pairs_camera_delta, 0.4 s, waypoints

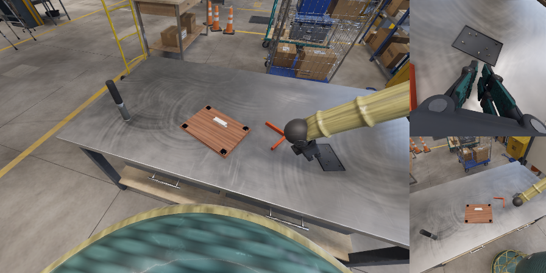R 454 75 706, 63 40 67, 20 75 -63, 12. Camera 664, 0 -64 -77

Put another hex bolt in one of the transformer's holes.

position x=+111 y=+15 z=-7 rotation rx=+6.2 ry=-5.1 rz=-28.4
